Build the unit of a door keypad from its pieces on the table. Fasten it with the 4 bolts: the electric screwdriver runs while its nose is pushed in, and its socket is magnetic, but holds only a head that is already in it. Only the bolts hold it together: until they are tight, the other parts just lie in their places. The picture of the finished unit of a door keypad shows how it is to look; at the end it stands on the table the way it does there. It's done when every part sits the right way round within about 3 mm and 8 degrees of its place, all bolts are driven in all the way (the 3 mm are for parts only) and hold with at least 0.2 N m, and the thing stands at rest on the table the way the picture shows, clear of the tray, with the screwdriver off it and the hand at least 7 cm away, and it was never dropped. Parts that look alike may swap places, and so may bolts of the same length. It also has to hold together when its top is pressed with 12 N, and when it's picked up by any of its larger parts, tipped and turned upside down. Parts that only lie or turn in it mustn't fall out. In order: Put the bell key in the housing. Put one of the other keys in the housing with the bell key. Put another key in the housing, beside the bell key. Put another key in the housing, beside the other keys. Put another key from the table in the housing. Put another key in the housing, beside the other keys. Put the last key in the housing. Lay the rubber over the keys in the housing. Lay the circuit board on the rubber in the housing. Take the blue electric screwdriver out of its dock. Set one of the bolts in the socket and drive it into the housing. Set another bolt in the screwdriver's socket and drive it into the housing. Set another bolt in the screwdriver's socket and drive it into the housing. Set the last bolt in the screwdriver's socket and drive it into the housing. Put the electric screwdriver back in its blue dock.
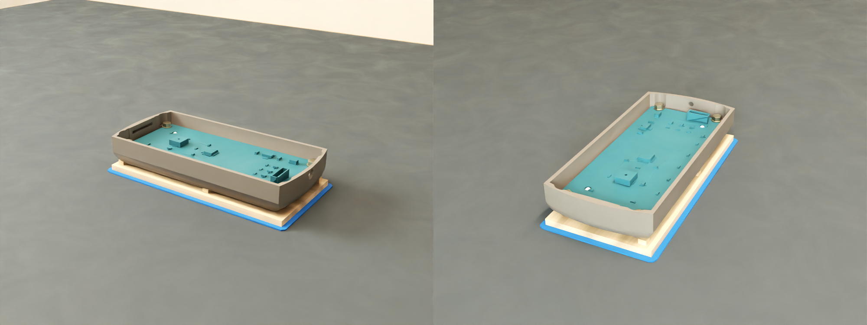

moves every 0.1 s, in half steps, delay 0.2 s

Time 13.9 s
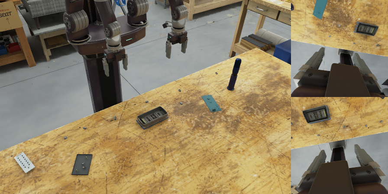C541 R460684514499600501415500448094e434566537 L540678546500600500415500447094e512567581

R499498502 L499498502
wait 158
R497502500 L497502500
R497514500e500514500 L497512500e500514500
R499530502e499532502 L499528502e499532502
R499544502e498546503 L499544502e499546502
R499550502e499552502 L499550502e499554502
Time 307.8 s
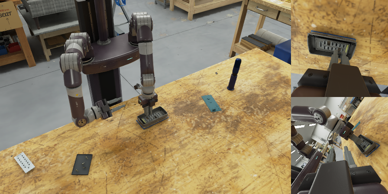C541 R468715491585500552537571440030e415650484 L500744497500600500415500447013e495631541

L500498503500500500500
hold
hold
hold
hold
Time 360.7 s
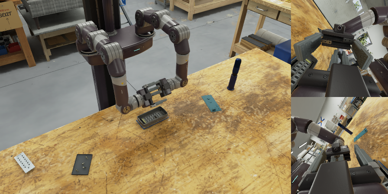C541 R520710507585501553537571440092e459644494 L499714505415500447463429560013e542647547

R459500478 L539500528
R443502466499500502500 L547500534496500495500
R440502460495502507500 L542500530494502488500
R462504470488506513500 L522502518490504476500
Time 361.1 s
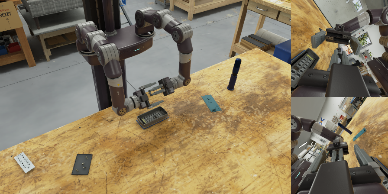C541 R515710504585501553537571440092e455644492 L504714508415500447463429560013e545647549

R483506483480512520500 L502504504488504469500
R489506485477516525500 L491504499486504465500
R488506479477516525500 L488504496486504465500
R487506473478518524500 L490504493486504465500
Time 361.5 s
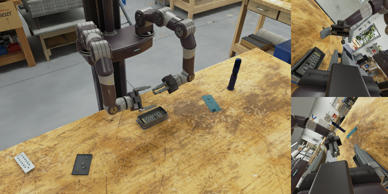C541 R506712497588516546524568431092e448638489 L509715511415511448452443566013e549643553

R487506466479520522500 L491506491486504465500
R485508462479522519500 L495506489486502468500
R483508458479522519500 L498504489486502468500
R481506454479522519500 L499504487486502465500
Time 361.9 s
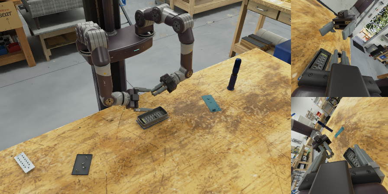C541 R504713490588537529503558419092e445627491 L507717509419527449442464573013e546635552

R479506450478522521500 L501506488486502465500
R475506450478524521500 L505506486484502467500
R472508450478524521500 L507506483484502467500
R467508449478524521500 L511506481486502465500
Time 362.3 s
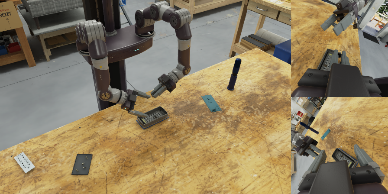C541 R499715480585552507481543412092e443620493 L507719506426541446437488577013e542629551

R462506446479522522500 L514506480486502465500
R458506445479522522500 L516506482486502465500
R455506446481522523500 L518506481486502465500
R451506448481522526500 L518506481487502463500
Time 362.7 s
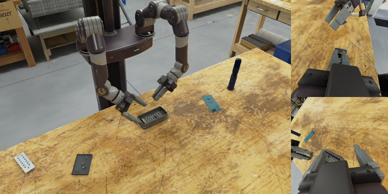C541 R492717468575564485461525411092e441614495 L510720502437552442438512578013e538624551

R446506452483520527500 L518504481488504465500
R441508458485518528500 L519504484488504465500
R438508463486518530500 L522504484488504465500
R431508465489518532500 L523506485491504464500
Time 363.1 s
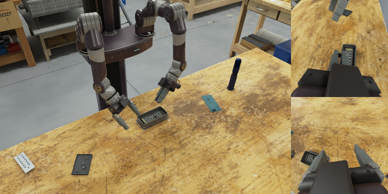C541 R482719459561572468447507415092e440611497 L514722498449560439446532577013e534621551

R426508469493516534500 L523506485493506465500e487490491
R422510478500512537500 L524506487494506464500
R425512491506510536500 L525508489494506464500
R432512505513508534500 L525508489495508462500
